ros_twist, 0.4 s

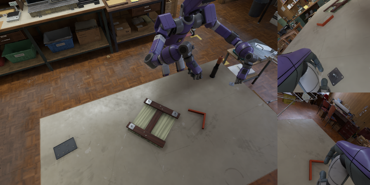R 557 -208 291, 0 0 -100, 94 34 0, 11, tips 18 29 106, 18 66 108, 6 43 74, -10 40 66. L 566 268 34, 0 0 -100, -58 81 0, 10, tips 17 -29 106, 18 -65 107, 6 -43 72, -10 -40 65. Base. Camera 1139 -789 1119, -58 18 -79, 36 93 -5

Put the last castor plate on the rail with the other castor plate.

right_twist: {linear: {x: 0.000, y: 0.000, z: 0.000}, angular: {x: 0.00, y: 0.00, z: 0.00}}
right_gripper: {position: 0.010}
right_thumb: {thumb_x: 0.000, thumb_y: 0.000, thumb_z: 0.000}
right_index: {index_x: 0.000, index_y: 0.000, index_z: 0.000}
right_middle: {middle_x: 0.000, middle_y: 0.000, middle_z: 0.000}
right_ring: {ring_x: 0.000, ring_y: 0.000, ring_z: 0.000}
left_twist: {linear: {x: -0.025, y: -0.032, z: -0.033}, angular: {x: 0.00, y: -0.01, z: -0.20}}
left_gripper: {position: 0.010}
left_thumb: {thumb_x: 0.000, thumb_y: 0.005, thumb_z: 0.002}
left_index: {index_x: -0.001, index_y: -0.005, index_z: 0.002}
left_middle: {middle_x: 0.000, middle_y: 0.000, middle_z: 0.005}
left_ring: {ring_x: 0.000, ring_y: 0.000, ring_z: 0.008}
cmd_vel: {linear: {x: 0.000, y: 0.000}, angular: {z: 0.000}}
